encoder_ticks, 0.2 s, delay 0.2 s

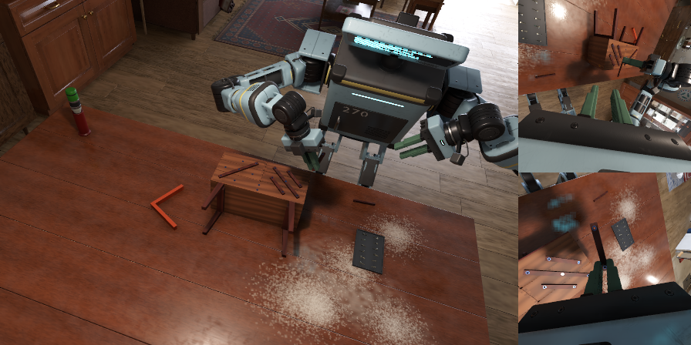R joints 106 47 -57 111 -76 87 -103, 472 -140 259, 0 51 -86, 23 84 49, 9. L joints 115 44 -54 114 -66 78 75, 433 79 369, 0 -70 -71, 0 -71 70, 24. Torso joints 380. Base. Camera 1270 -135 1019, -67 -14 -73, -30 95 9
3249,2579,1399,3310,1179,3040,881,9,3355,2545,1438,3343,1301,2938,2900,24,380,0,0,2048

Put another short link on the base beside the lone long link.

3264,2681,1374,3298,1173,3129,887,0,3364,2547,1445,3333,1314,2950,2895,24,380,0,0,2048
